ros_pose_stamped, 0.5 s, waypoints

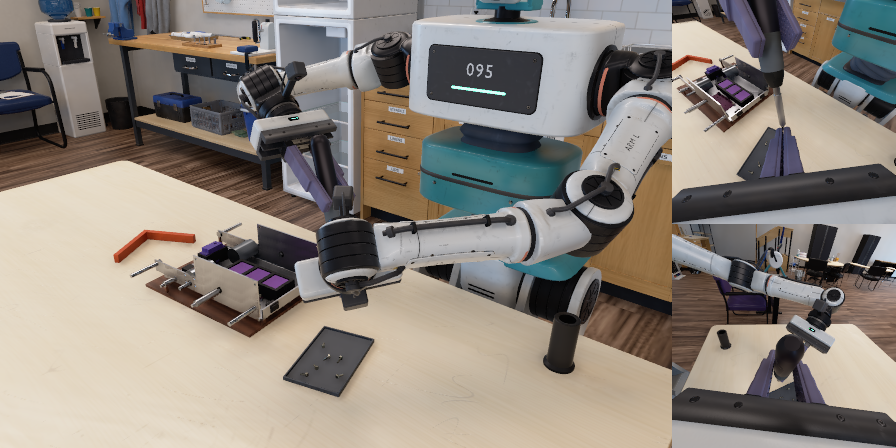R 431 -67 270, 22 84 -50, 97 -25 0, 30. L 450 -23 135, -58 -48 -66, -74 65 17, 2. Base. Camera 990 442 577, -67 -61 -42, -67 74 -1
right_pose: {position: {x: 0.4311, y: -0.0669, z: 0.2704}, orientation: {x: -0.686, y: -0.530, z: -0.394, w: 0.305}}
right_gripper: {position: 0.0297}
left_pose: {position: {x: 0.4500, y: -0.0232, z: 0.1355}, orientation: {x: 0.405, y: -0.816, z: 0.096, w: 0.401}}
left_gripper: {position: 0.0016}
base: {forward: 0.0000, left: 0.0000, turn_left: 0.000}

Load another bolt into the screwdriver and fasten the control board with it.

right_pose: {position: {x: 0.4309, y: -0.0671, z: 0.2709}, orientation: {x: -0.686, y: -0.530, z: -0.394, w: 0.305}}
right_gripper: {position: 0.0000}
left_pose: {position: {x: 0.4490, y: -0.0251, z: 0.1391}, orientation: {x: 0.405, y: -0.816, z: 0.097, w: 0.401}}
left_gripper: {position: 0.0002}
base: {forward: -0.0002, left: 0.0000, turn_left: 0.000}
